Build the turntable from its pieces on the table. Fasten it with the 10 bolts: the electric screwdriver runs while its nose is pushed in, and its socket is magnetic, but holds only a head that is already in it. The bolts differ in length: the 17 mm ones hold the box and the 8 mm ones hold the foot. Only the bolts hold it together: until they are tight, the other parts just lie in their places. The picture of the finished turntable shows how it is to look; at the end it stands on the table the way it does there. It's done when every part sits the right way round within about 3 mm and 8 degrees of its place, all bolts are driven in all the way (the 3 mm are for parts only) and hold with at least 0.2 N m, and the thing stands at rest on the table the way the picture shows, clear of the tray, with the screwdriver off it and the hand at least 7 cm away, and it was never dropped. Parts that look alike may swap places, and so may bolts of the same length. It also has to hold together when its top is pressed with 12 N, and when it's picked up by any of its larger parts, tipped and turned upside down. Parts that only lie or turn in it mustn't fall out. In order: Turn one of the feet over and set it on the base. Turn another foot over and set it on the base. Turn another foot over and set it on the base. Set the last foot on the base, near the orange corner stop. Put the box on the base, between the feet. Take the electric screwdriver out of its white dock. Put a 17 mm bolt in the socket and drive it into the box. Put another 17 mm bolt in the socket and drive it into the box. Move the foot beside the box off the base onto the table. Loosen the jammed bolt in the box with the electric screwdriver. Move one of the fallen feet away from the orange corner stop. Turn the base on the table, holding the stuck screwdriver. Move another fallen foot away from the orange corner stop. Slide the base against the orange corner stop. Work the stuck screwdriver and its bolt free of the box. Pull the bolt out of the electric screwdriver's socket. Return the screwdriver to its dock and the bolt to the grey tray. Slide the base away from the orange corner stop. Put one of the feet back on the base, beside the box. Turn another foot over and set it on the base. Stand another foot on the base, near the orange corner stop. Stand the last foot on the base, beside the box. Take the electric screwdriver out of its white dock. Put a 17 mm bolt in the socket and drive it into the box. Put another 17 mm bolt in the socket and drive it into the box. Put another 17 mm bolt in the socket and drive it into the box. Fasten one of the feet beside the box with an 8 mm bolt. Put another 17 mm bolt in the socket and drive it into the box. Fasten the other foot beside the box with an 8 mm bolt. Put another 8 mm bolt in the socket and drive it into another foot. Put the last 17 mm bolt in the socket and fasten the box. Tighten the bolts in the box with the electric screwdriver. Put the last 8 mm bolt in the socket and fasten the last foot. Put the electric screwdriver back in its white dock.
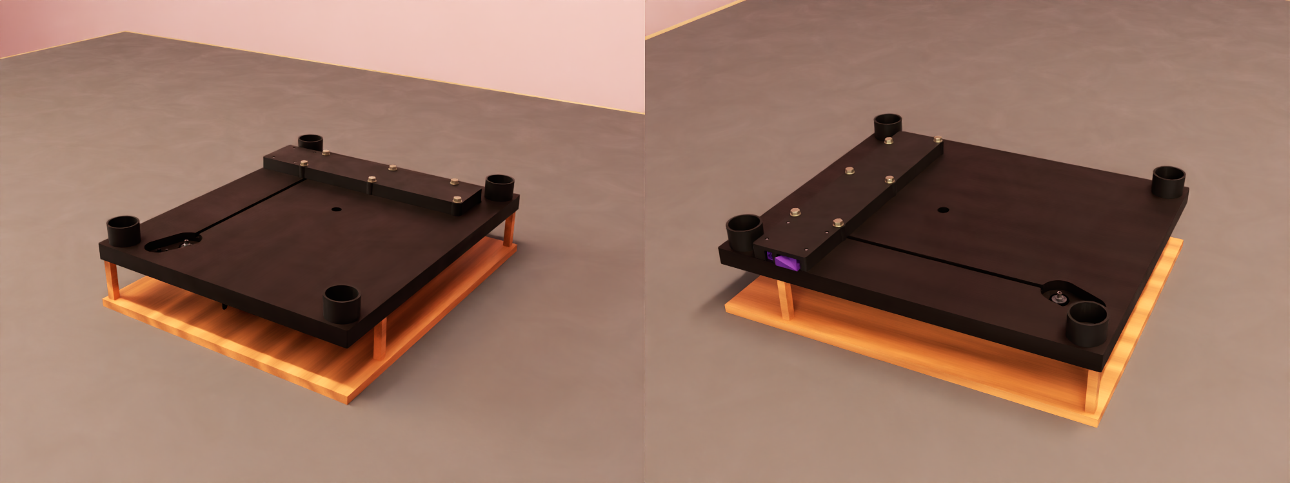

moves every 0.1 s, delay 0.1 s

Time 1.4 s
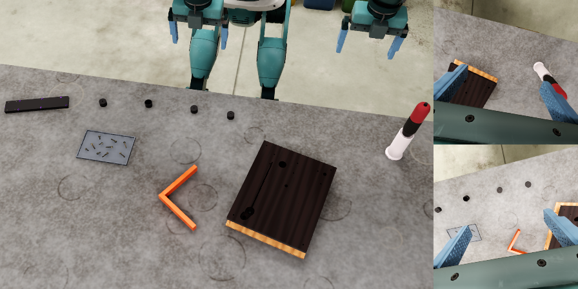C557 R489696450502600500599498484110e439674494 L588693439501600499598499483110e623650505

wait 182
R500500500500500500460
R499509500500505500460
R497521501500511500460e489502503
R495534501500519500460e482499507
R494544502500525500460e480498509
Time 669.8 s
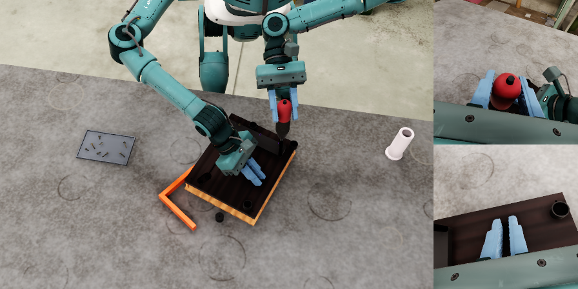C557 R530753386559572463449498414012e444701454 L542706397509547412400507494035e605663467

L499502499501500500500
R500512500
R500513500 L498503499
R500514500 L497503499501500499500
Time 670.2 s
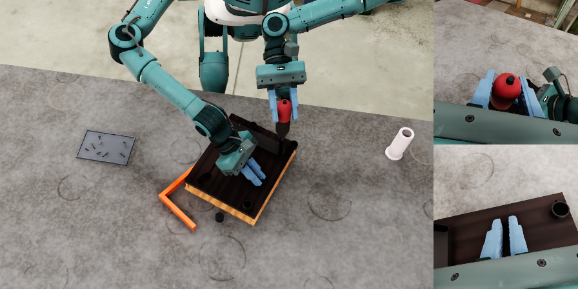C557 R530753386559572463449498414012e444701454 L542706397509547412400507494035e605664467

R500515500
L497503499
L497503499
hold
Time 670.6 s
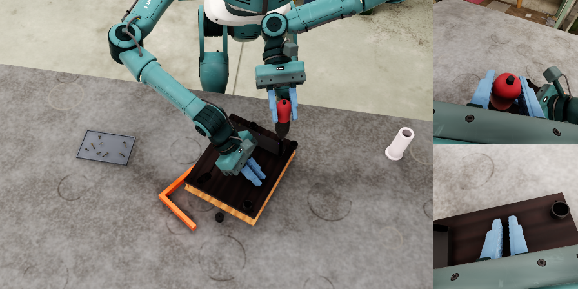C557 R530753386559572463449498414012e444701454 L542706397510547413401508493035e605664467

hold
hold
hold
hold
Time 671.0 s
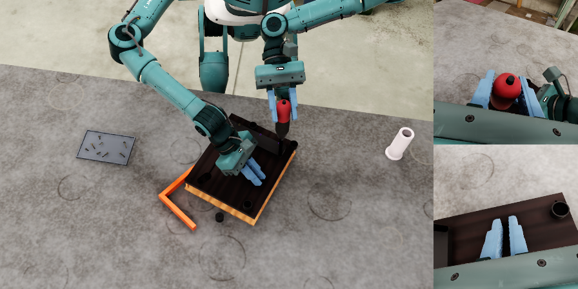C557 R530753386559572463449498414012e444701454 L542706397510547413401508493035e605664467

hold
hold
hold
hold
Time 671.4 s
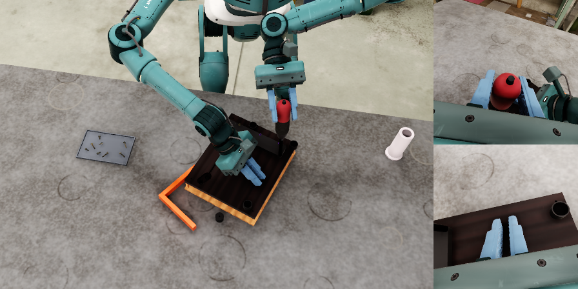C557 R530753386559572463449498414012e444701454 L542706397510547413401508493035e605664467

hold
hold
R500516501 L497503499
L496503499
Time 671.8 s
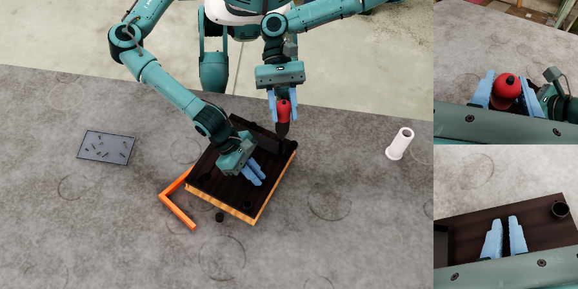C557 R530753386559572463449498414012e444701454 L542706397510547413401508493035e605664467

R500517501 L495503499
R500518501
R500519501 L495503499
R500520501 L495504499
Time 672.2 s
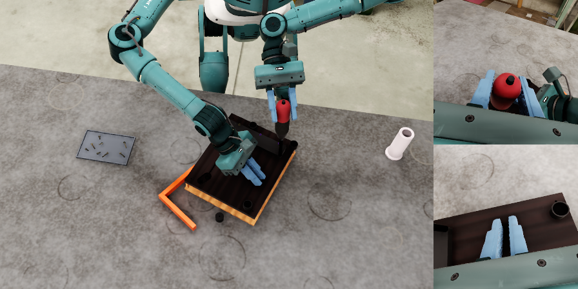C557 R530753386559571462448497414012e444702454 L542706397510547413401509493035e604664467

hold
hold
hold
hold
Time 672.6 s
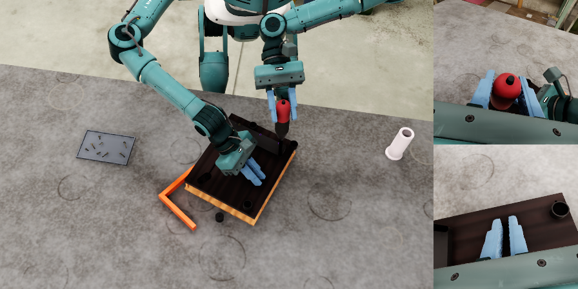C557 R530753386559571462448497414012e444702455 L542706397510547412401509493035e604664467

hold
hold
hold
hold
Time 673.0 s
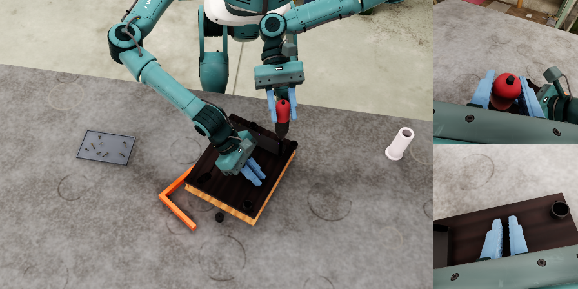C557 R530753386559571462448497414012e444702455 L542706397510547412401509493035e604664467

hold
hold
hold
hold
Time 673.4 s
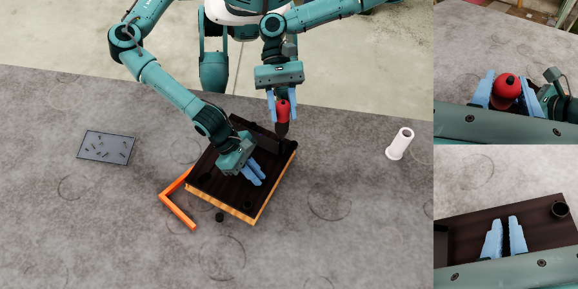C557 R530753386559571462448497414012e444702455 L542706397510547413401509493035e604664467

hold
L495503499
R500521501 L494504499
L494504498
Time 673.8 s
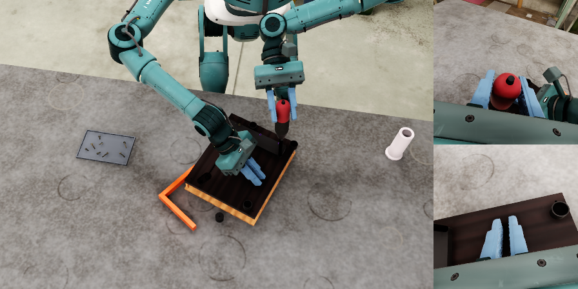C557 R530753386559571462448497414012e444702455 L542706397510547413401509493035e604664467

R500522501 L493504498501501500500
hold
hold
R500523501
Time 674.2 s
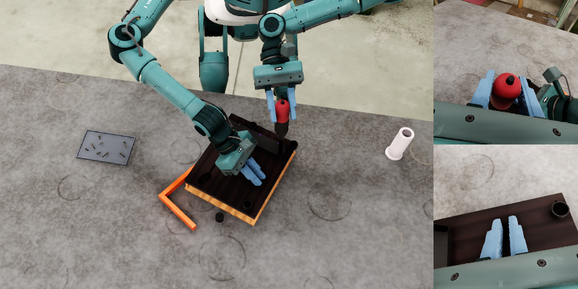C557 R530753386559571462448497414012e444702455 L541706397511547413401509493035e603664467

hold
hold
hold
hold
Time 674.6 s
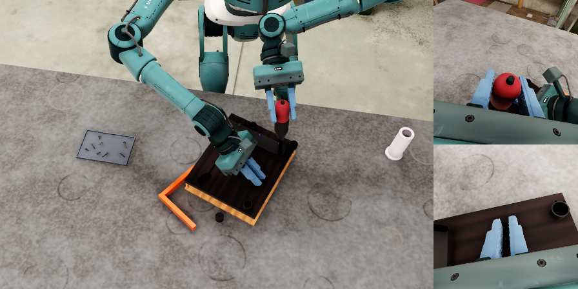C557 R530753386559571462448497414012e444702455 L541706397511547413401509493035e603664467

hold
hold
hold
hold
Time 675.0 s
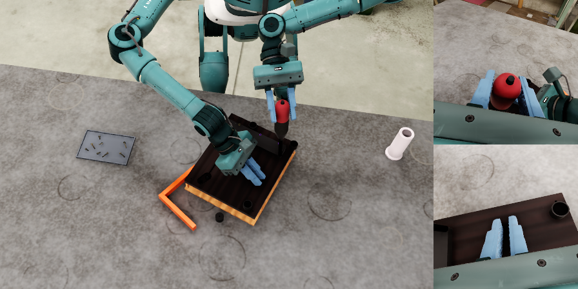C557 R530753386559571462448497414012e444702455 L541706397511547413401509493035e603664467

hold
hold
hold
L493504499
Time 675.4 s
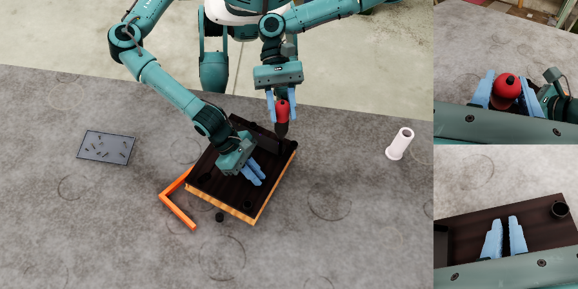C557 R530753386559571462448497414012e443702455 L541706397511547413401509493035e603664467

hold
R500524500 L492504499
R500525500 L492504499501501500500
L491505499
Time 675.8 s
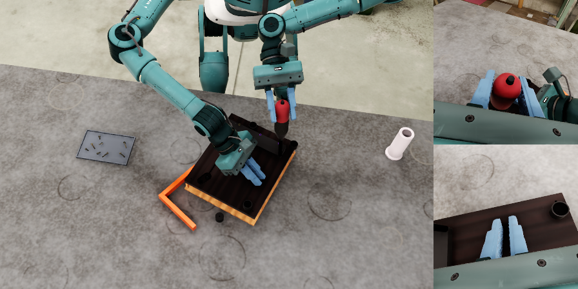C557 R530753386559571462448497414012e444702455 L541706397512547413401510492035e603664467

R500526501 L491504499501502500500
L490504499
R500527501
L491504499
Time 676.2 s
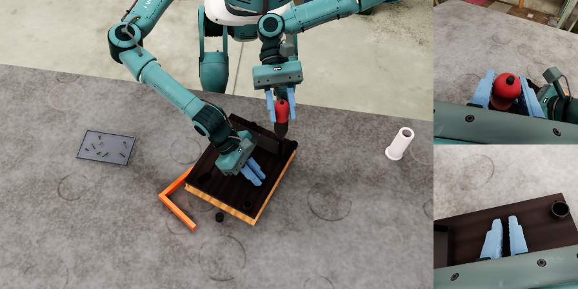C557 R530753386560571462448497414012e443702455 L541706397512547413401510492035e602664467

hold
hold
hold
hold
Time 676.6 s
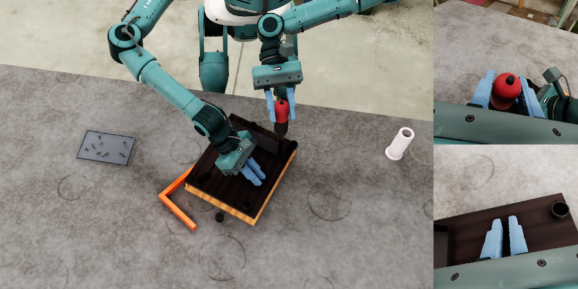C557 R530753386560571462448497414012e443702455 L541706397512547413401510492034e602664466

hold
hold
hold
hold
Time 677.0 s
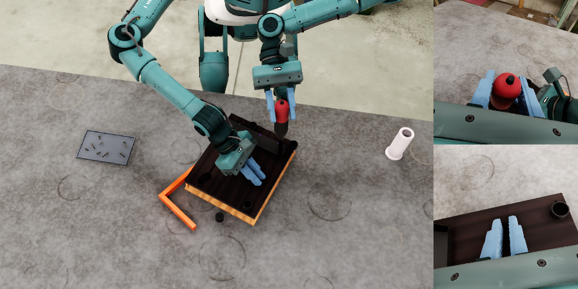C557 R530753386560571462448497414012e443702455 L541706397512547413401510492034e602664467

hold
hold
L490504498
hold
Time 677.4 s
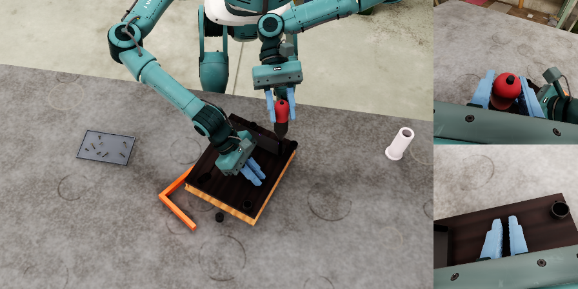C557 R530753386560570462448497414012e443702455 L541706397512547413401510492034e602664466

L489505498
R500528501 L488505499501502500500
hold
R500528500 L488505499501502500500
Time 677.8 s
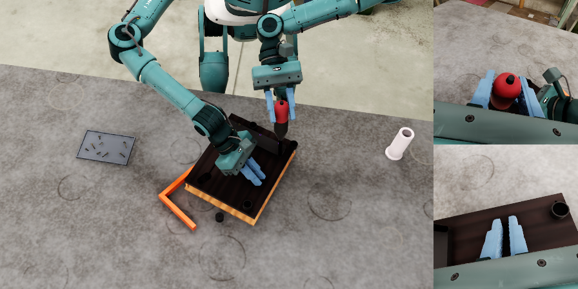C557 R530753386560570462448497414012e443702455 L541706397512547413401510492034e602664466

hold
hold
hold
hold
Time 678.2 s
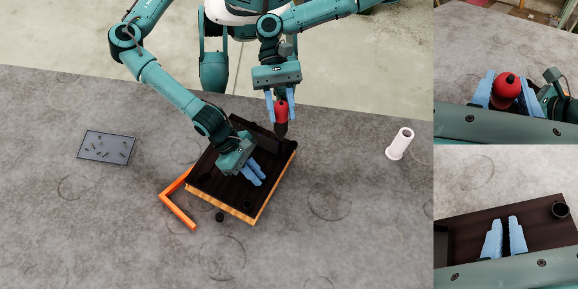C557 R530753386560571462448497414012e443702455 L541706397512547413401511492034e602664466

hold
hold
hold
hold
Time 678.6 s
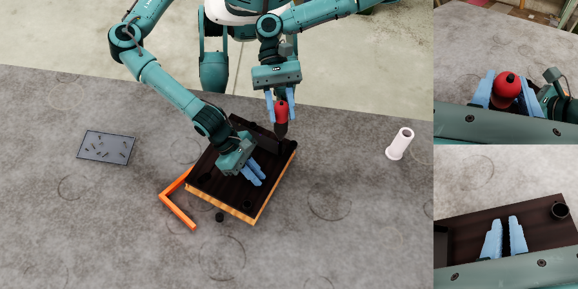C557 R530753385560571462448497414012e443702455 L541706397513547412401511492034e601664466

hold
hold
hold
hold
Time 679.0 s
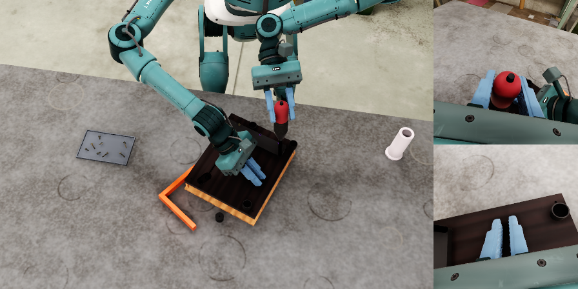C557 R530753385560570462448497414012e443702455 L541706397513547412401511491034e601664466

L488505498
hold
L487505498
L487505498501502499500
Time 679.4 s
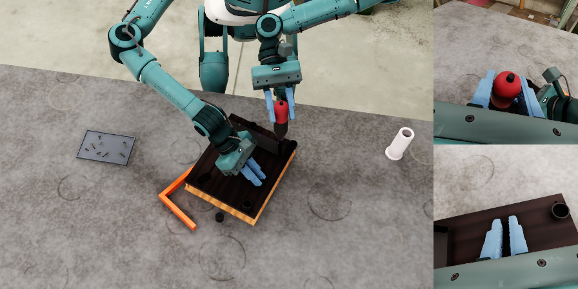C557 R530753385560570462448497414012e443702455 L541706397513547412401511491034e601664466

hold
L486506498
hold
hold
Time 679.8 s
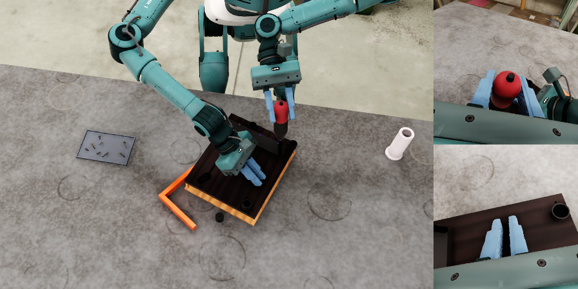C557 R530753385560570462448497414012e444702455 L541706397514546412401511490034e601664466

hold
hold
hold
hold
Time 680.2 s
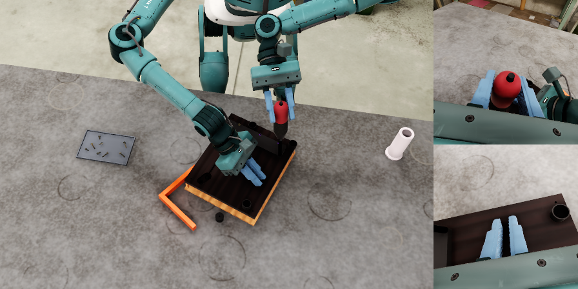C557 R530753385560570462448497414012e444702455 L541706397514546412401511491034e601664466

hold
hold
hold
L487506498502503500500
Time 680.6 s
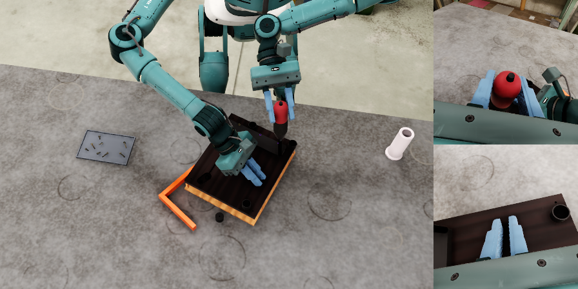C557 R530753385560570462448497414012e444702455 L541706397514546412401512491034e601664466

hold
hold
hold
L486506499
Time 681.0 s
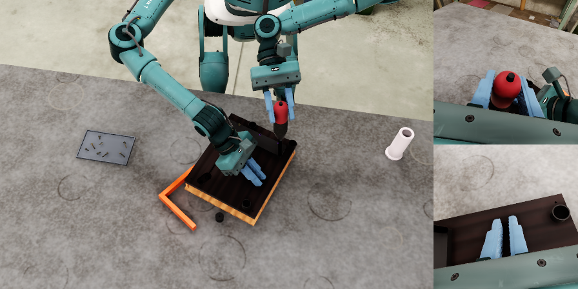C557 R530753385560570462448497414012e444702455 L541706397514546412401512491034e601664466

L485506498
hold
L484506498501503499500
hold
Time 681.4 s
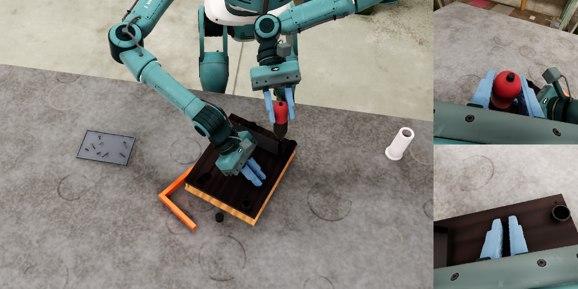C557 R530753385560570462448497414011e444702455 L541706397514546412401512491034e600664466

L483506499
hold
hold
hold
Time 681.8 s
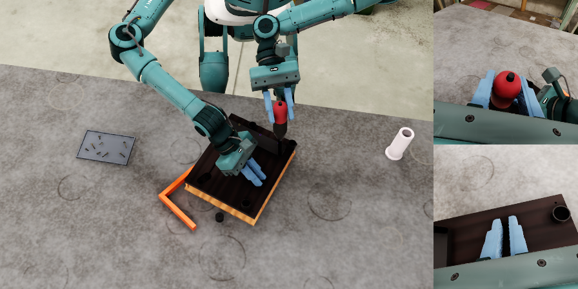C557 R530753385560570461448497414011e444702455 L540706397515545412401512490034e599664466

hold
hold
hold
hold
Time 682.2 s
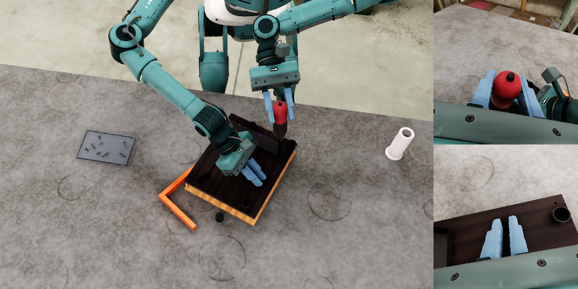C557 R531753385560570461448497414012e444702455 L540706397514545412401512490034e600664466

hold
hold
hold
hold
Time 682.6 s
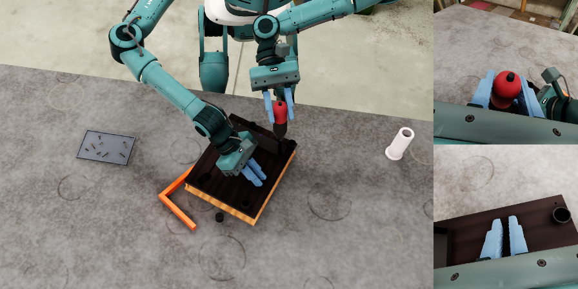C557 R531753385560570461448497414012e444702455 L540706397515545412401512490034e599664466

hold
hold
L483506499
hold
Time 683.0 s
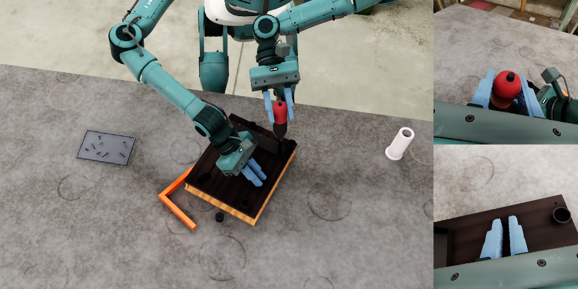C557 R531753385560570461448497414012e444702455 L540706397515545412401512490034e599664466

L483507499501503500500
L482507499
L481506500
L481506499501503499500
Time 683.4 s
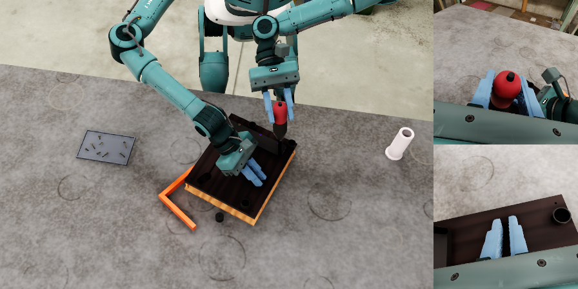C557 R531753385560570461448497414011e444702455 L540706397515544412401512489034e599664466

hold
hold
L482506500
hold
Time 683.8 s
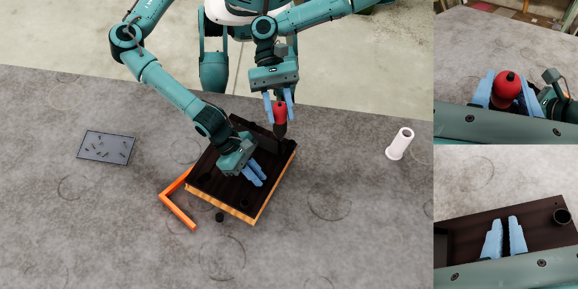C557 R531753385560570461448497415011e444702455 L540706397516544411401513489034e599664466

hold
hold
hold
hold
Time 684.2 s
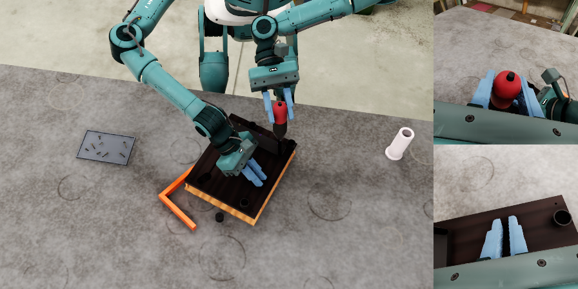C557 R531753385560570461448497414011e444702455 L540706397516543411402513488034e598664466

hold
L481507500
hold
hold
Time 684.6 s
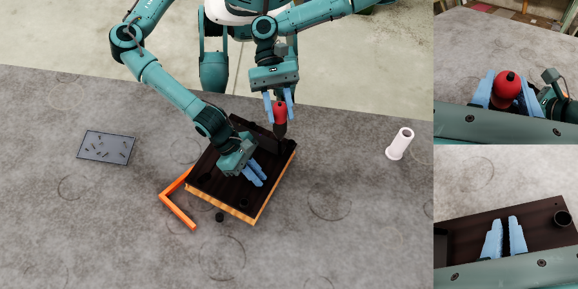C557 R531753385560570461448497415011e444702455 L540706397516544412402513488034e598664466

L481506500
L480506500
Le490498499
L479507500
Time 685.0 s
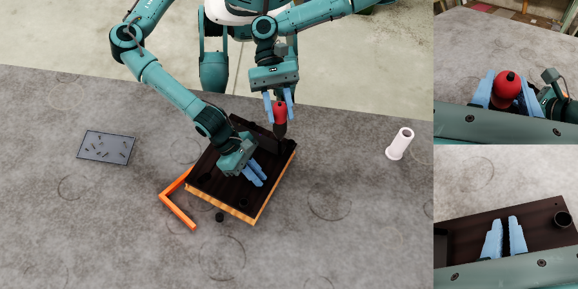C557 R531753385560570461448497415011e444702455 L540706397516544411402513488034e598663466

hold
L479507500
hold
L479507501501505500500
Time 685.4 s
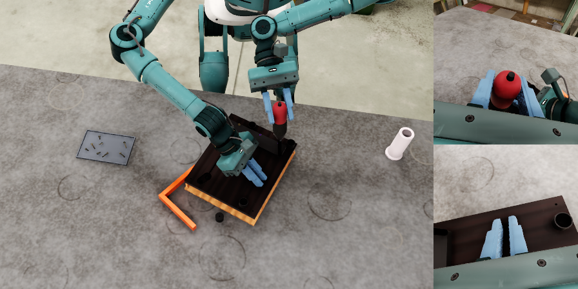C557 R531753385560570461448497415011e444702454 L540706397517543411402513488034e598663466

L479507500
hold
hold
hold
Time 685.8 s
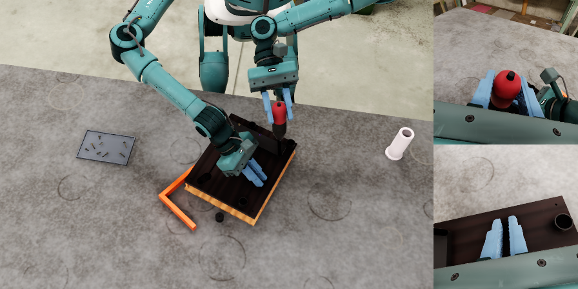C557 R531753385560570461448497415011e444702454 L539706397516543411402514489034e597663466

hold
hold
hold
hold
